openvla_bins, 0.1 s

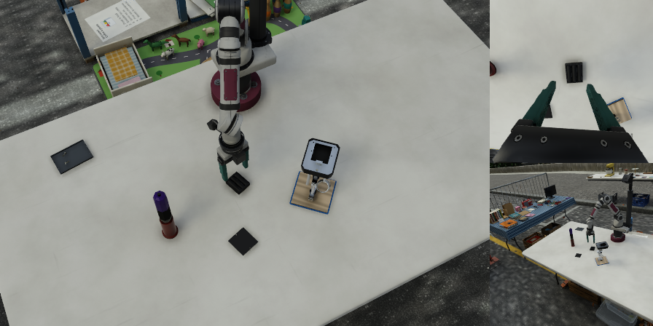R -29 22 1627, 4 51 86, 81 -52 28, 62. Camera 1519, -1 -50 -87

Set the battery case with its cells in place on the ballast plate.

130 130 133 130 122 120 181
